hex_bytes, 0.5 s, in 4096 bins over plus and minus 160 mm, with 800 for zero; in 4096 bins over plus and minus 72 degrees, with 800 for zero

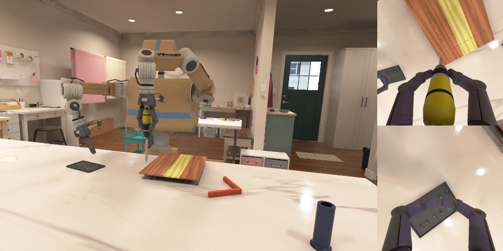R -432 316 1033, 36 93 4, 49 -16 -86, 5, tips 0 -11 130, 0 10 130. L -167 168 925, 0 100 3, 77 2 -63, 25, tips 0 22 145, 0 -20 146. Base. Camera 378, 1 16 99, 100 -4 0

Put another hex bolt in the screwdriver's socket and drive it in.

6D576F9588BF6D283BF4E800800800800800800805803800800800800EAF800800800800800800800800800
